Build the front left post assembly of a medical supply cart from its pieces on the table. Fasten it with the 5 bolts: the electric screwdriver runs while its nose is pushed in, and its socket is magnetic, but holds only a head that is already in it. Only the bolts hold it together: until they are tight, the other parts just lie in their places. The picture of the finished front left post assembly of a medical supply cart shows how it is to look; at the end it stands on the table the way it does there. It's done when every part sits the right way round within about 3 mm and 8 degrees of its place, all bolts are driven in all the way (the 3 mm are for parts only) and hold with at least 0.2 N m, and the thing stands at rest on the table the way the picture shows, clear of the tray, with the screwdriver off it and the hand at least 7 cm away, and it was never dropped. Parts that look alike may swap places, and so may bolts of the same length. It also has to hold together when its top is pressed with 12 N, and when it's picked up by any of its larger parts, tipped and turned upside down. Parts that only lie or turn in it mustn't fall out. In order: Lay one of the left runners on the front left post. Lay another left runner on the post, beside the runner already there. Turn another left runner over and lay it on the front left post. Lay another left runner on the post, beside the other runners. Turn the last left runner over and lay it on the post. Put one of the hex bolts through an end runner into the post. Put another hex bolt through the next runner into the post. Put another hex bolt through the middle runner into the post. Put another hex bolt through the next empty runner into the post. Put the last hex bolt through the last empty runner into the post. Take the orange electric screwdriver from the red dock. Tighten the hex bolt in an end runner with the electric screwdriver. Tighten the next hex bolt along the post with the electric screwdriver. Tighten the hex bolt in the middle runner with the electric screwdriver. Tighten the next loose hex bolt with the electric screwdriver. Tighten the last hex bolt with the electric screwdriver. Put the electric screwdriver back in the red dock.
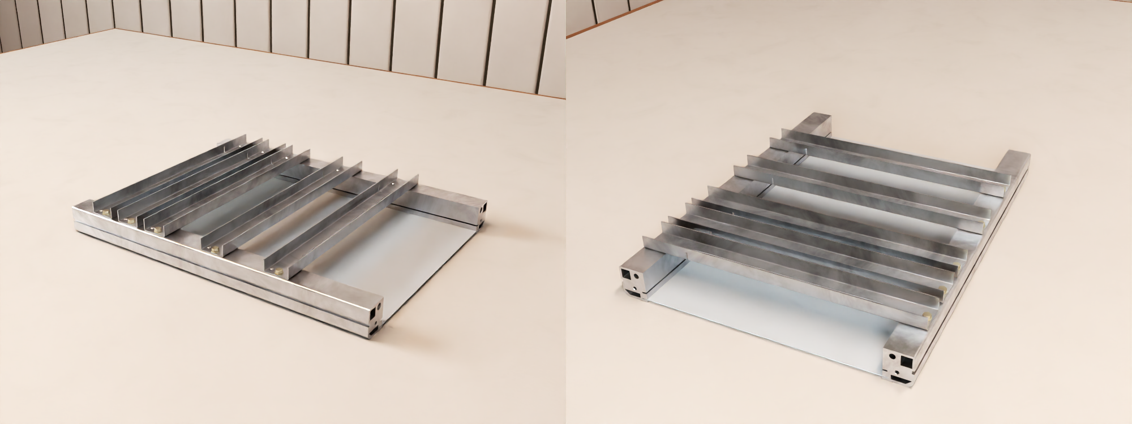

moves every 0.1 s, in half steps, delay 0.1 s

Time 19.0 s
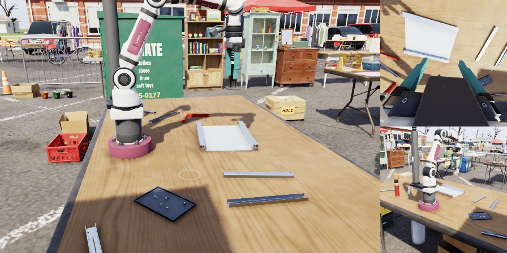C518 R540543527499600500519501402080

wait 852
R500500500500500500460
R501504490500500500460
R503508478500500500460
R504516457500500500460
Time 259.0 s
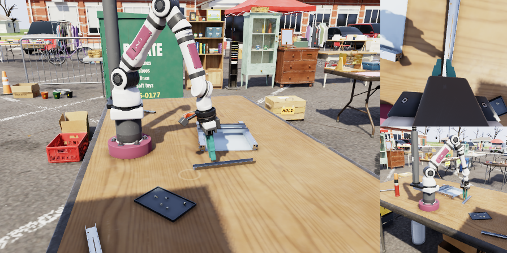C518 R520607479516599505525501403011

hold
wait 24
R501506498
R501512498
R501518498
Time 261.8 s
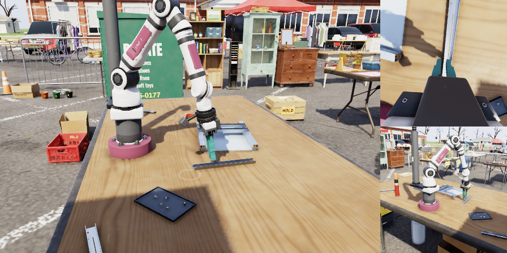C518 R520608479516599505525501403011

R501522498
R500520500
R500514500
R500508500
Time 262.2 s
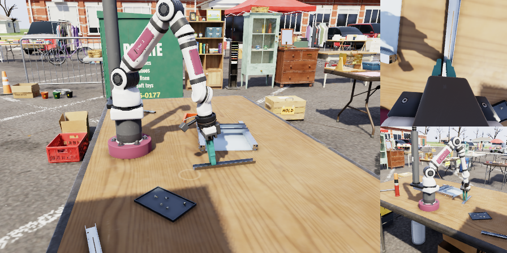C518 R520612479516599505525501403011

hold
hold
R500500500500500500489
hold
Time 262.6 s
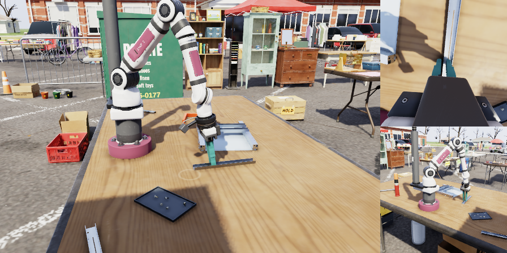C518 R520613479516599505525501403010

hold
hold
hold
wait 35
R500494500
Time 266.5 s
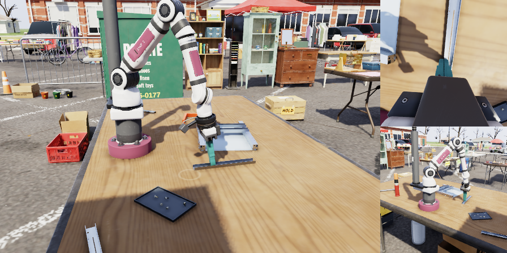C518 R520613479516599505525501403000

R501486498
R500474500
R502464501500502500500
R502458505500510500500
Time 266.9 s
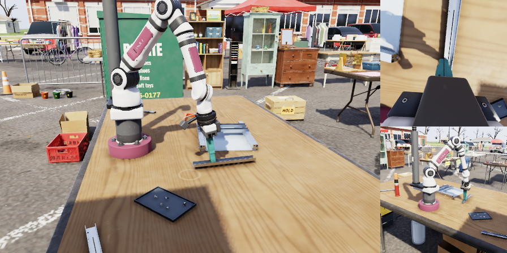C518 R520608479516599504524500403000

R505456510500518500500
R511464518502530501500
R514474526502542501500
R517482531500552500500
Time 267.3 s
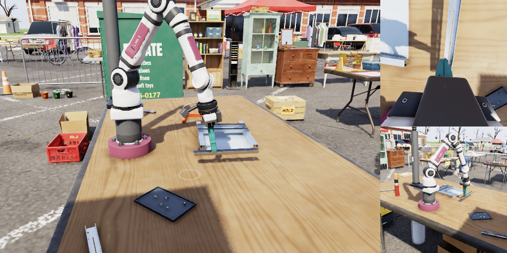C518 R522600483516599501504501400000

R517486531501558498500
R516488533503562499500
R516488533502562501500
R520488534500562500500
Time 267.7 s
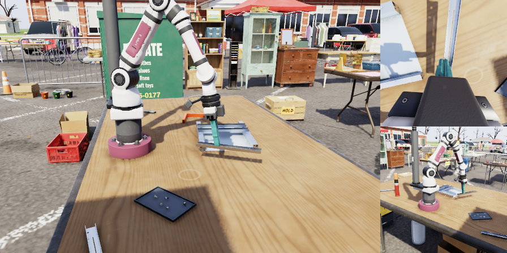C518 R525597489515599494461500408000

R519488536501562498500
R517490536503562499500
R518492534503560499500
R518494534501560498500
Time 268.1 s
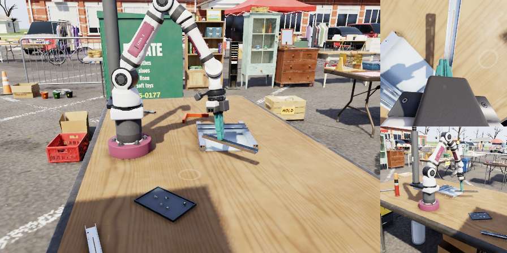C518 R529595497511599487425499434000

R517494536500560500500
R517496536502560501500
R517496536503560499500
R517496536501562498500
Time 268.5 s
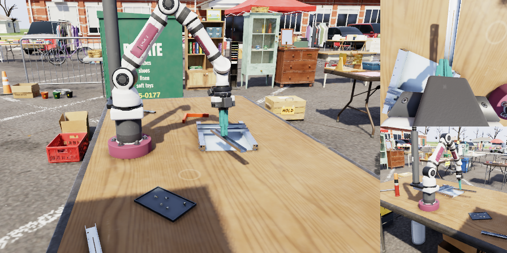C518 R533594506503599483402499478000

R517496536501560498500
R517500536501560498500
R517500536500560500500
R517500536500560500500
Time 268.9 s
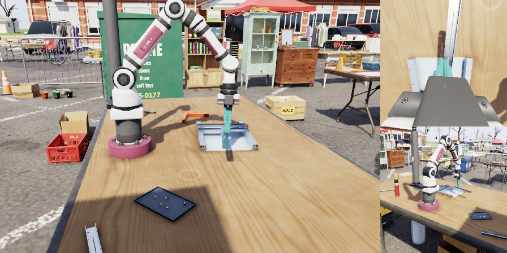C518 R536594512496598483401499517000

R517502536501560498500
R516502533501560498500
R516502533501560498500
R518504534501558498500
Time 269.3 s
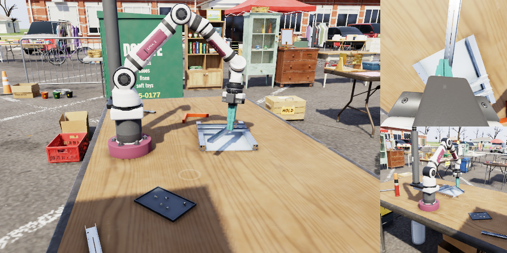C518 R540594520490598485419500558000

R520504534500558500500
R520504534502560501500
R519506536501560498500
R518508534501558498500
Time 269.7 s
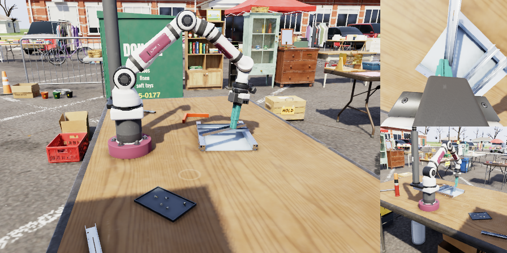C518 R544595527484598491451500587000

R516510533501558498500
R516514529501552498500
R513520524500544500500
R507526515500530500500
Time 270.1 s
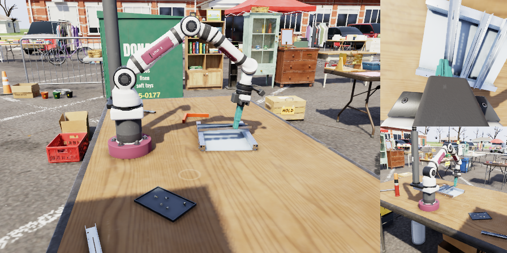C518 R547598533482598497487501599000

R503528510501518498500
R501524504
R501516503
R500510500500500500500
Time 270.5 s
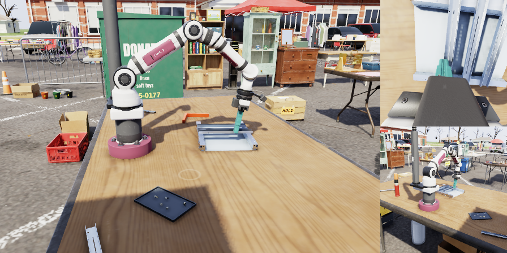C518 R548603535482598498496501600000

R500504500
hold
hold
hold
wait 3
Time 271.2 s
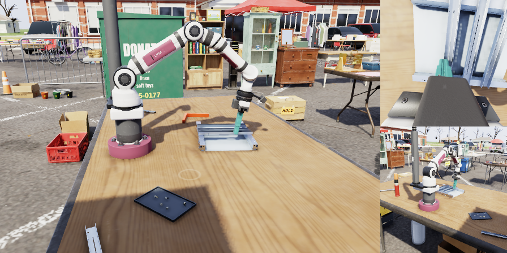C518 R548604535483598498496501600000

hold
hold
hold
hold
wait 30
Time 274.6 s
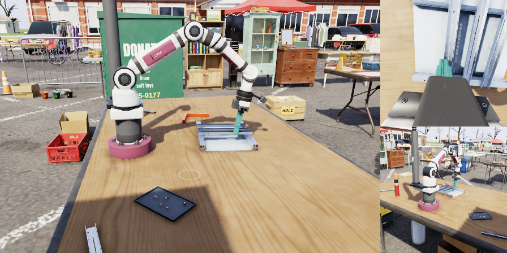C518 R548604535483598498496501600000

hold
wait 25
R501504498
R499508497
R499508497
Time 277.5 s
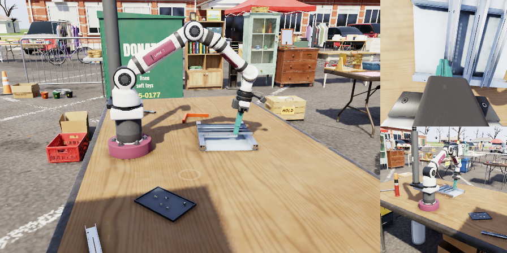C518 R548604534483598498496501600000

R500506500
R502506501
R501506503
R500506500
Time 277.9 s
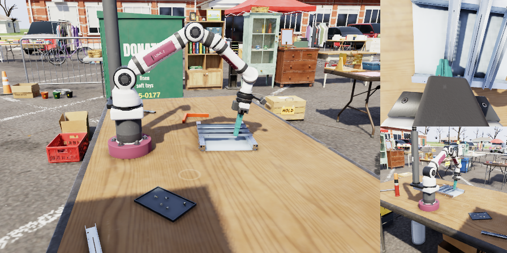C518 R548606534482598498496501600000

R500506500
R500500500
hold
hold
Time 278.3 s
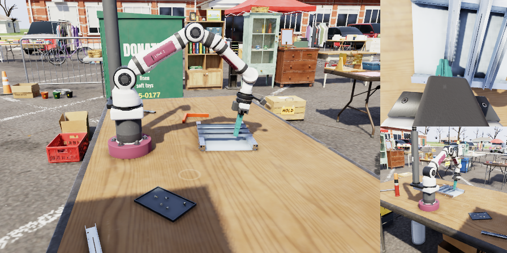C518 R548606534482598498496501600000

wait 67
R500500500500500500514
R500500500502500501510
hold
R500500500500500500500
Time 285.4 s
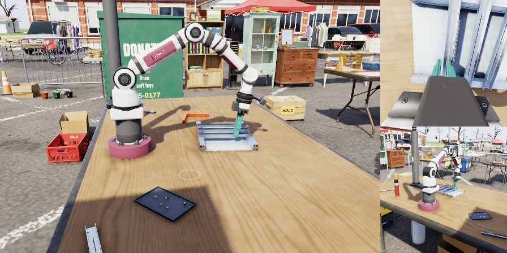C518 R548606534482598499496500600010

hold
hold
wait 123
R500498500
R500494500
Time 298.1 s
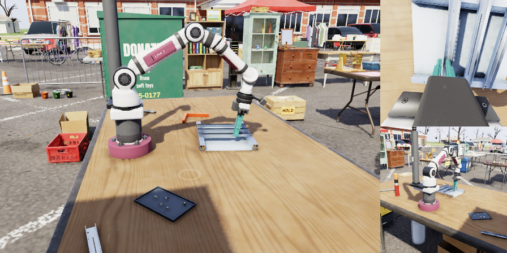C518 R548606534482598499496500600010

R500486500
R498476499
R496468494500498500500
R491466484500494500500
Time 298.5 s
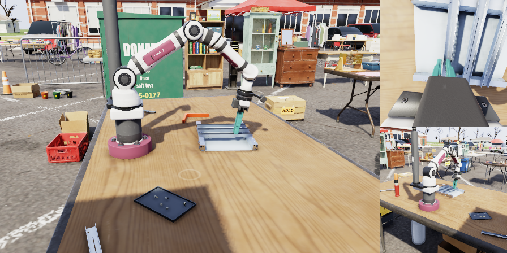C518 R548601534483598499495500600010

R481466470500490500504
R467472448500482500500
R456480430501476498500
R448488417501470498500
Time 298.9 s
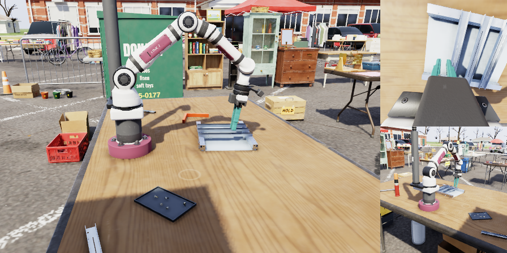C518 R542595524485599498483500599014

R444492411498468499497
R443494408498468499500
R443494408498468499500
R441496408500468500500
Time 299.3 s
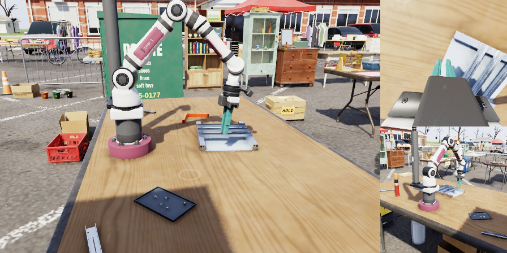C518 R530594505488599495461500592011

R441496408500468500500
R441498408498466499500
R441498408498466499500
R442498410500468500500
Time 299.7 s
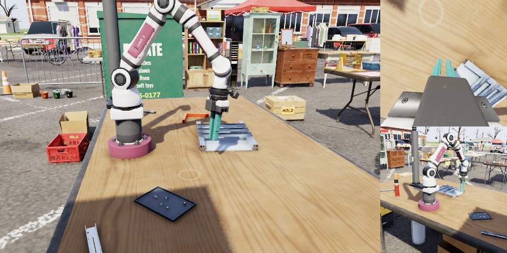C518 R518593486491599494441500580011

R445498409500468500500
R443496408500468500500
R442496406498468499500
R442498404498468499500
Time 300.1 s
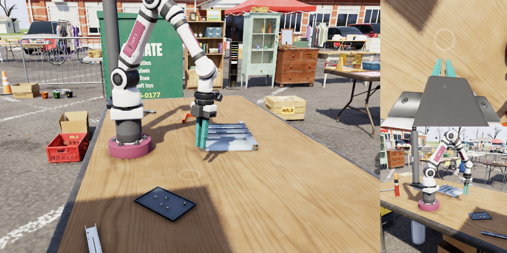C518 R506592467494600494424500565011

R442500406500466500500
R441502408500466500500
R440504410499468502500
R441506408499468502500
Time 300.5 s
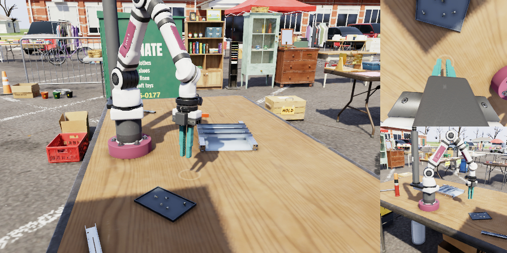C518 R494593448497600495411500545011

R443506408500468500500
R441506408500468500500
R441506408499468502500
R442506406499468502500
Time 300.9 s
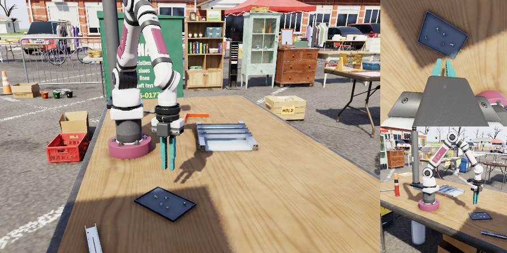C518 R482594429499600496403500523011

R441506408499468502500
R441508408499468502500
R442510406500468500500
R442510406500466500500
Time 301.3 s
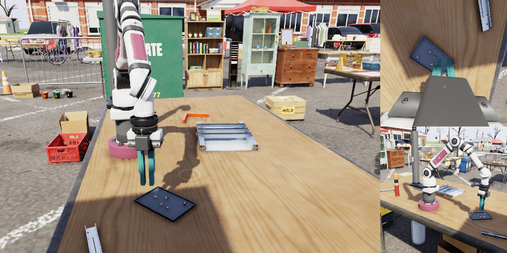C518 R470595410501600498400501500011

R442510406499466502500
R442512404499468502500
R444514405499468502500
R447516408499468502500
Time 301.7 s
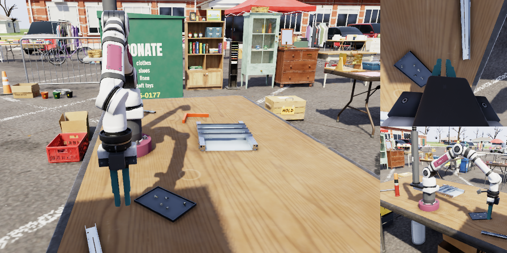C518 R458598390501600500403501476011

R451518415499470502500
R455524427499476502500
R465530443497482501500
R477534462497488501500
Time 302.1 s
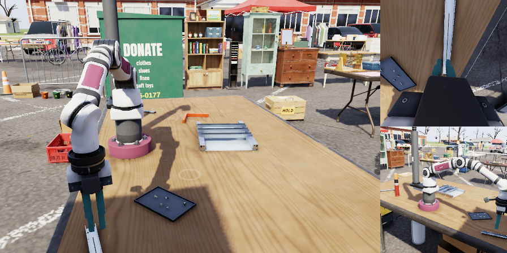C518 R449602375500600502409501460011

R488532481
R497524490
R499514496
hold
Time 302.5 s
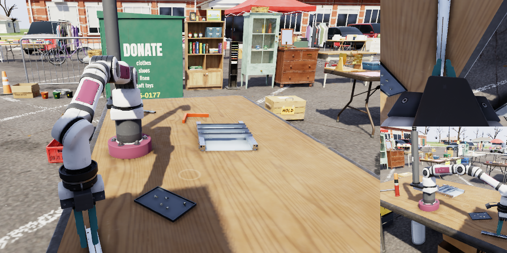C518 R448608373500600501410500457011

hold
hold
R500500500500498500500
hold
hold
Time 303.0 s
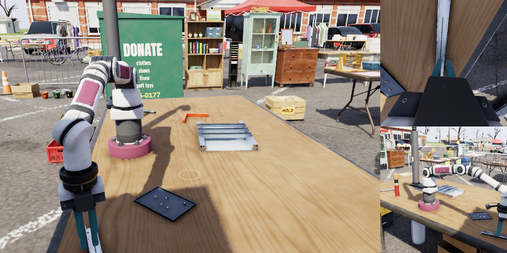C518 R448607373500600501410500457011

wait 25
R501504498
R499510497
R499516497
R501520498
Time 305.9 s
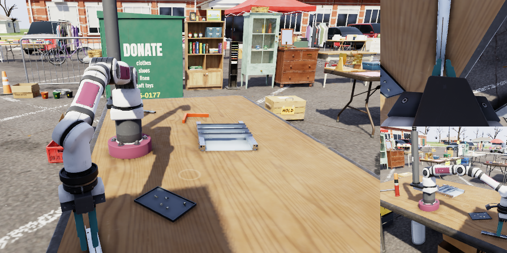C518 R447609372500600501410500457011

R500520500
R500516500
hold
R501502498
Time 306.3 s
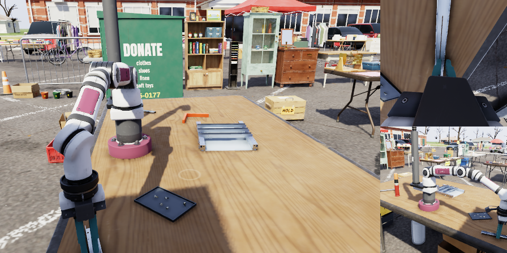C518 R448613372500600501410500457011

R501500498500500500489
hold
hold
hold
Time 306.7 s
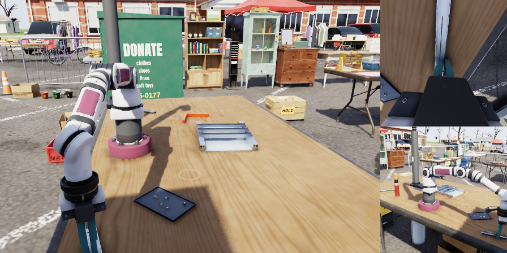C518 R448613372500600501410500457000

hold
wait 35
R498498499
R498492499
R500480500
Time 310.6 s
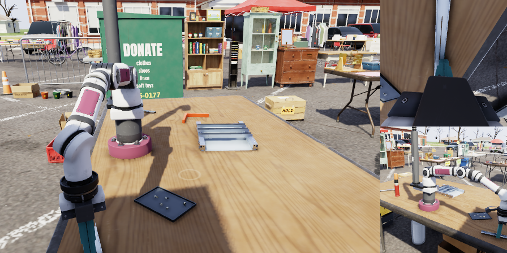C518 R447612372500600501410500457000

R500466500
R504456506
R512454519500496500500
R522460539500492500500
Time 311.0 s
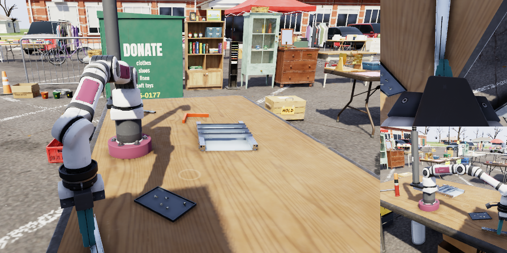C518 R449604374500600501410500456000

R531468557500488500500
R540476575503484499500
R547482586503480499500
R549486591502480501500
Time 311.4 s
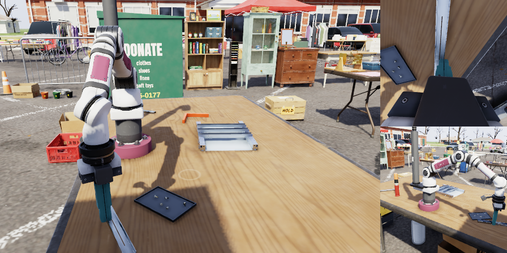C518 R456599388500600500416500446000

R553488592502480501500
R553490592503480499500
R551490592503480499500
R550490594504480499500
